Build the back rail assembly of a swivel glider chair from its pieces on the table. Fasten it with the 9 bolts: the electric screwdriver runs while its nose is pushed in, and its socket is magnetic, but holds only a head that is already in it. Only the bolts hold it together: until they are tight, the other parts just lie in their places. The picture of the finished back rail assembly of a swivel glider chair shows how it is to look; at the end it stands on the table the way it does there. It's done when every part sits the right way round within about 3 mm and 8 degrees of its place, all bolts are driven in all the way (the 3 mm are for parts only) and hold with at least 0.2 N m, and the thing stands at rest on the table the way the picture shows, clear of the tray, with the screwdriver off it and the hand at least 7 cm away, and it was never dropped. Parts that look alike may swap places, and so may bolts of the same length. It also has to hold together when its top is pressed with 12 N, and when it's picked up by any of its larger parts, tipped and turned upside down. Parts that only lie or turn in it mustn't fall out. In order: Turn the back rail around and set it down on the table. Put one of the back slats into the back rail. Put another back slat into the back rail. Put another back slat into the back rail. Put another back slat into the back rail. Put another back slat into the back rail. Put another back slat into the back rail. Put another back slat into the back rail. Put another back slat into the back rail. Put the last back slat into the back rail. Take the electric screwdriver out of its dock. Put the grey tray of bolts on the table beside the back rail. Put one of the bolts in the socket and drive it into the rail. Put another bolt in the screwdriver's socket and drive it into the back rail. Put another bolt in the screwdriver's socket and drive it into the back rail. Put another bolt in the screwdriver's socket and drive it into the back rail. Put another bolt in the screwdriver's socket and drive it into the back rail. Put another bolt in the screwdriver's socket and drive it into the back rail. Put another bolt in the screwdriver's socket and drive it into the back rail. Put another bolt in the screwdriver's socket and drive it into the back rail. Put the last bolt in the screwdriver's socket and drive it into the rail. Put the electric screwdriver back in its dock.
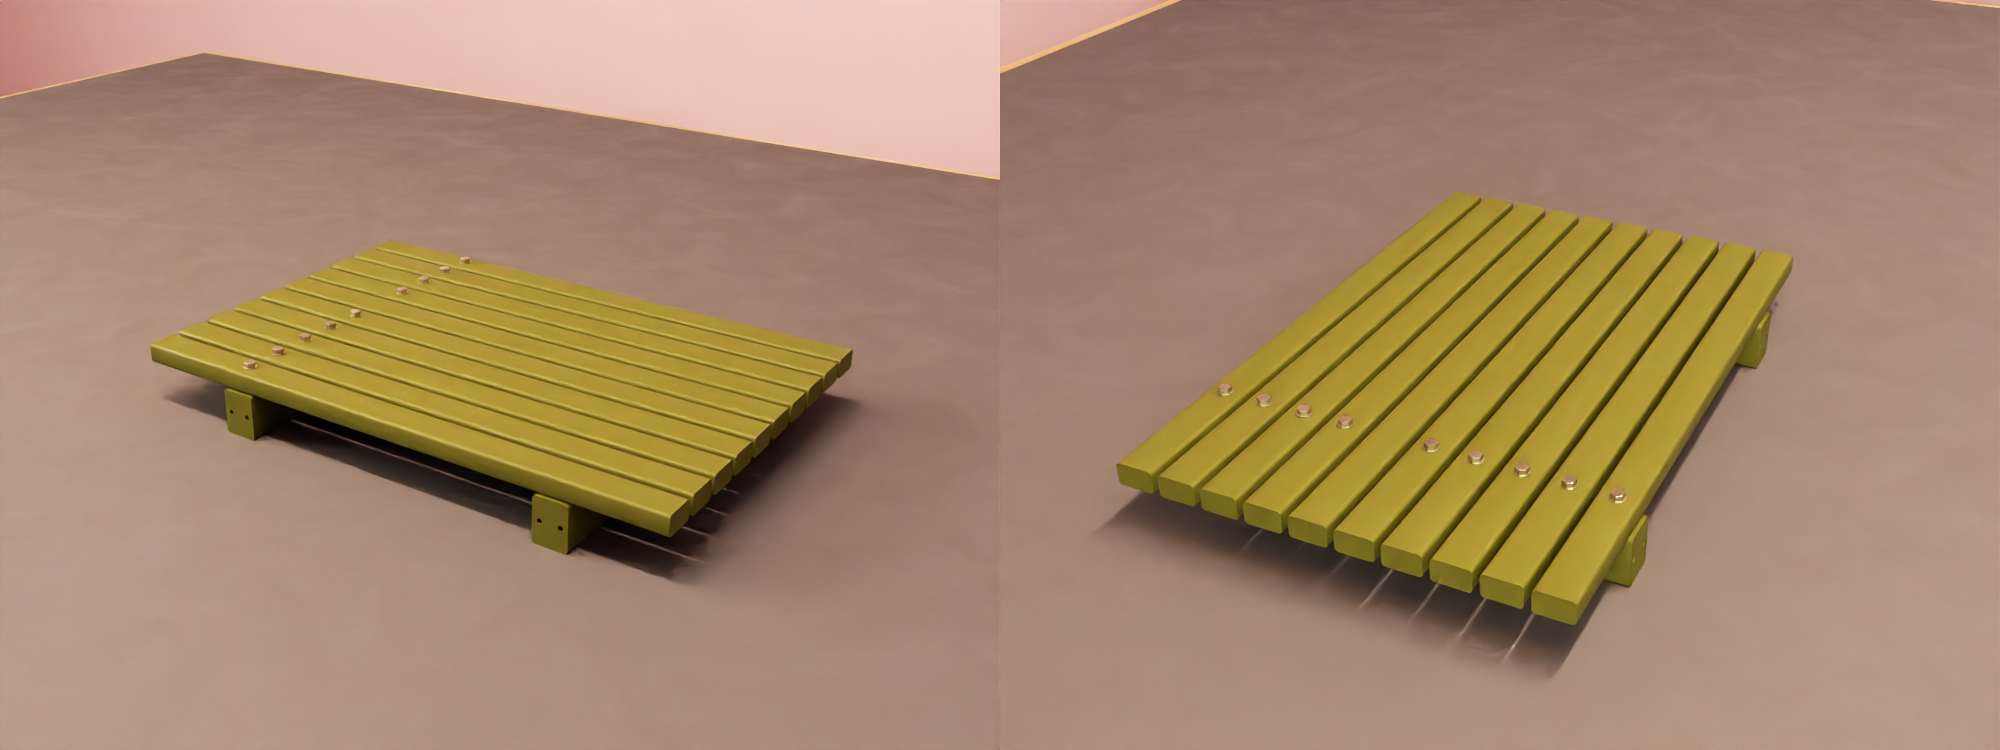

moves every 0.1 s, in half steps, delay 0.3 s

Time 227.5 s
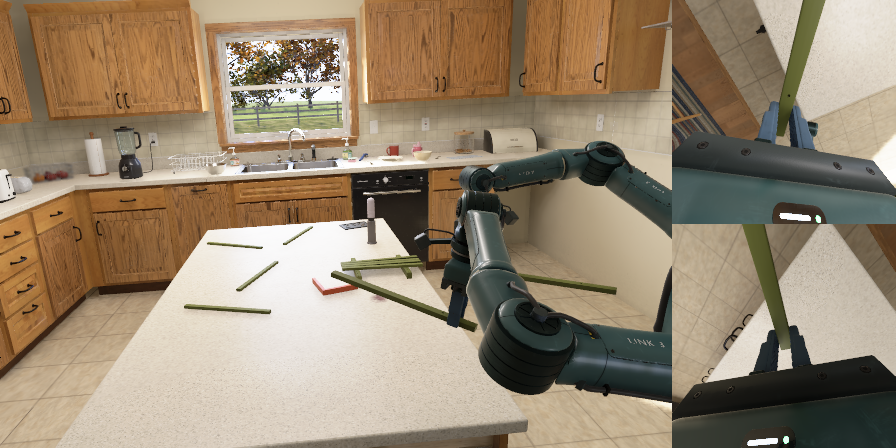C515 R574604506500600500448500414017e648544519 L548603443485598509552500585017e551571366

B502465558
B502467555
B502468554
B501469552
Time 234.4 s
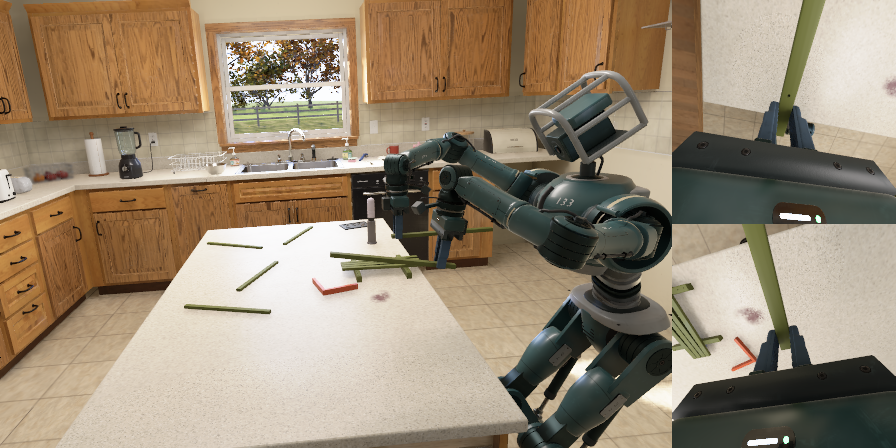C515 R540604586500600500508500400017e593544637 L557603519483598499493500600017e603571456

B499460500
B500460500
B500460500
B500460500
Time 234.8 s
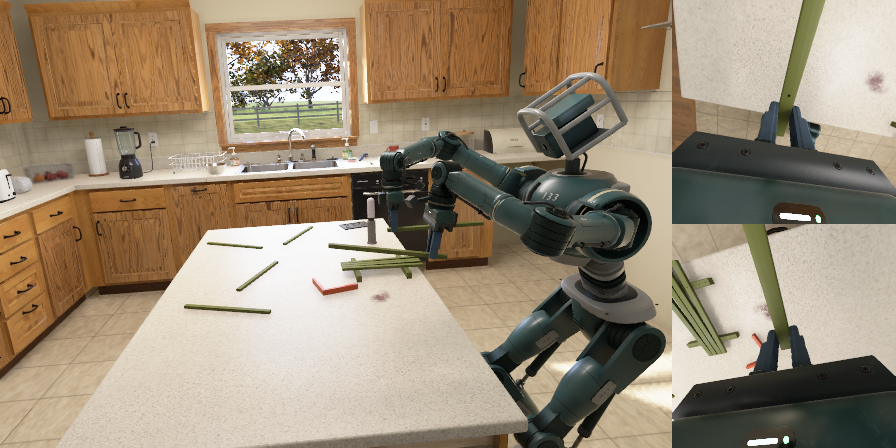C515 R539604604500600500508500400017e592544655 L555603537483598499493500600017e602571474

B500460500
B500461500
B500461500
B500462500
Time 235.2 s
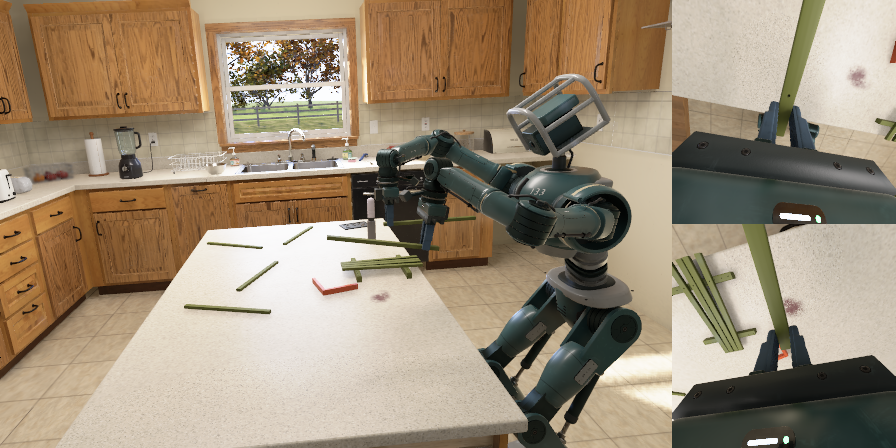C515 R538604621500600500508500400017e591544673 L554603555483598499493500600017e601571492

B500463500
B499463499
B499463500
B500464500
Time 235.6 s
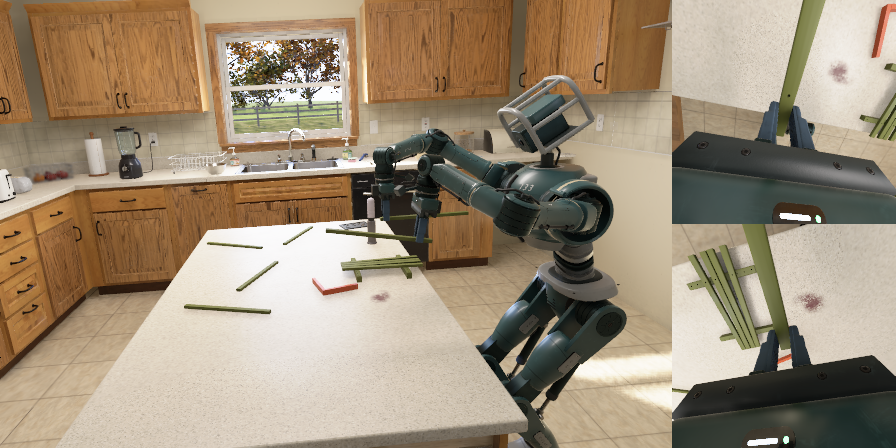C515 R536604638500600500508500400017e589544690 L553603572483598499493500600017e600571509

B500465500
B500466500
B500467500
B500468500
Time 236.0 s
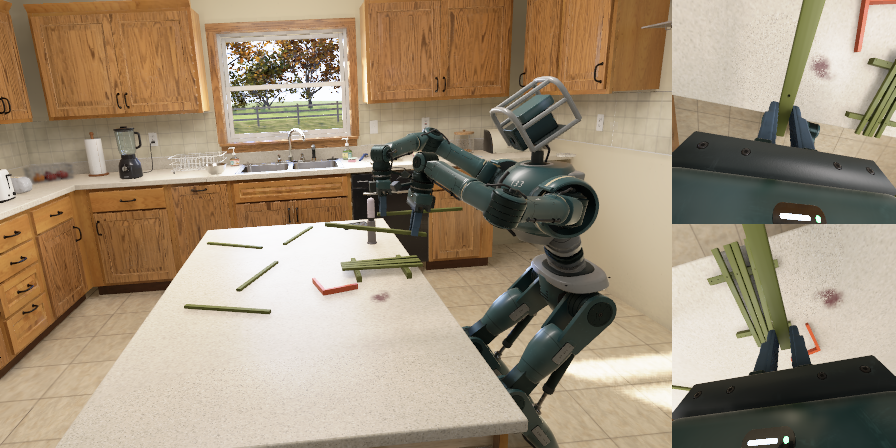C515 R535604655500600500508500400017e588544706 L552603588483598499493500600017e599571525

B500469500
B500469500
B500471500
B500472500
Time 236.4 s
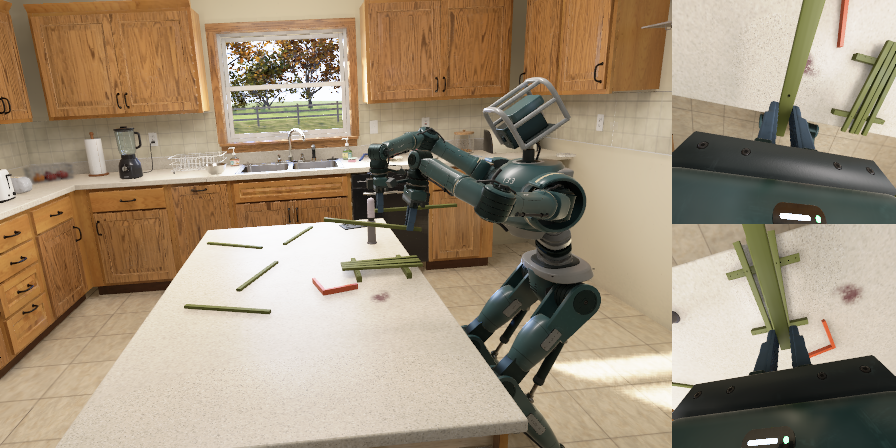C515 R534604669500600500508500400017e587544721 L551603603483598499493500600017e597571540

B500473500
B500474500
B500475500
B500477500
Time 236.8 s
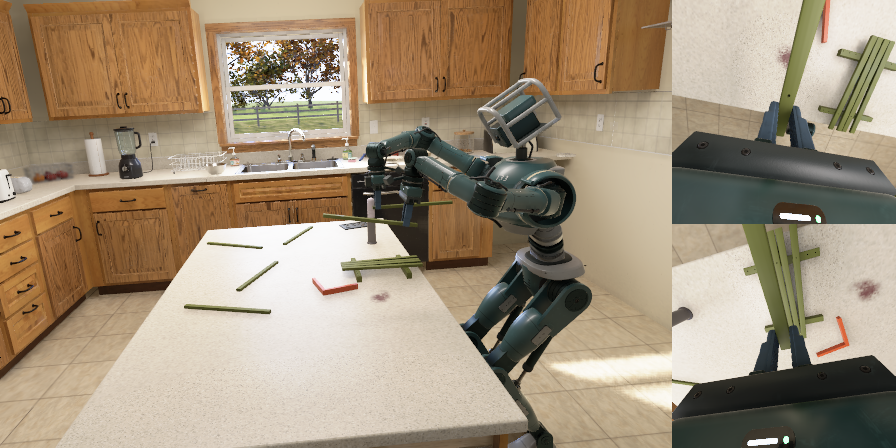C515 R533604682500600500508500400017e586544734 L550603616483598499493500600017e596571553

B499479500
B499480500
B500481500
B500482500
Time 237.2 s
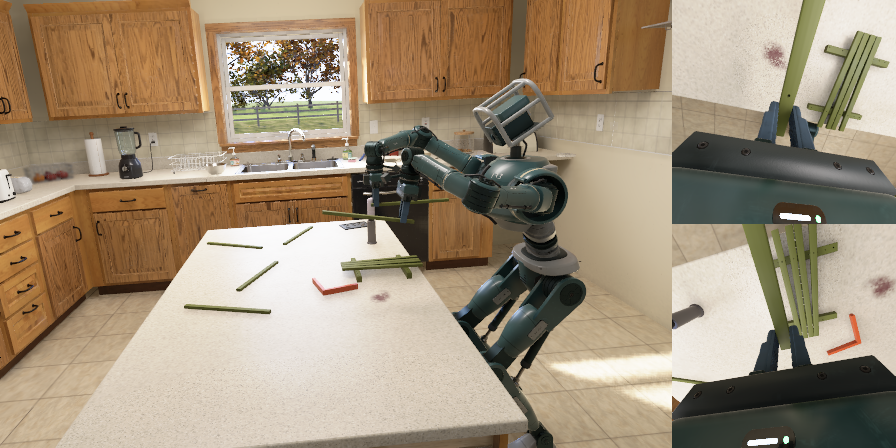C515 R533604693500600500508500400017e586544745 L549603626483598499493500600017e596571564

B500483500
B500485500
B500487500
B500489500
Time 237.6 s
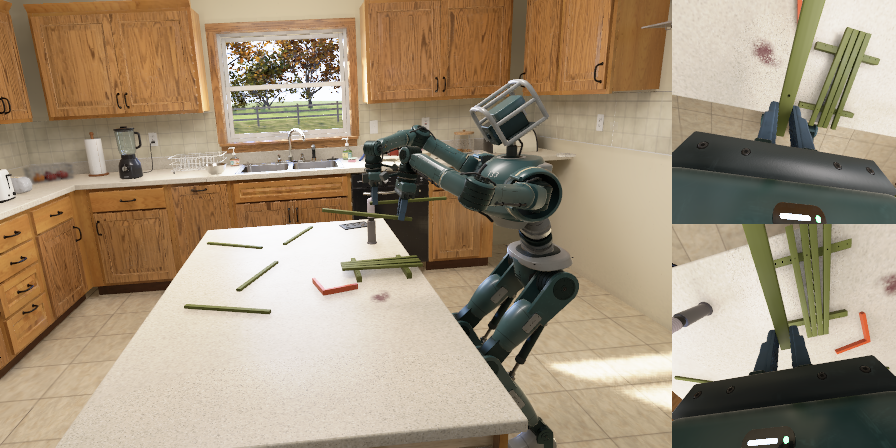C515 R532604701500600500508500400017e585544754 L549603635483598499493500600017e595571573

B500490500
B500491500
B500493500
B500495500
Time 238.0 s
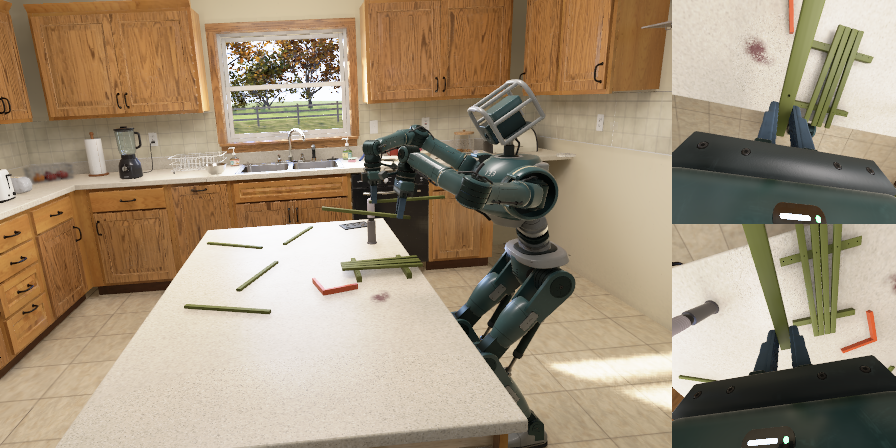C515 R532604707500600500508500400017e585544760 L548603640483598499493500600017e595571579

B500496500
hold
hold
hold
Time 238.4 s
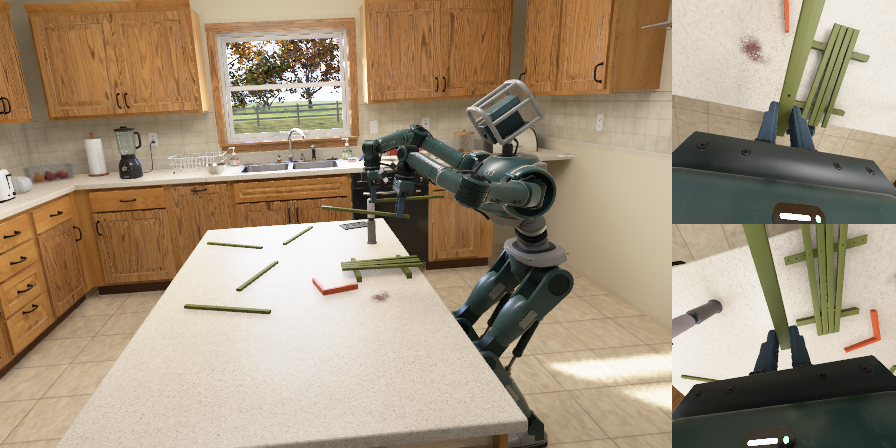C515 R532604710500600500508500400017e584544763 L548603643483598499493500600017e595571582

hold
hold
hold
hold
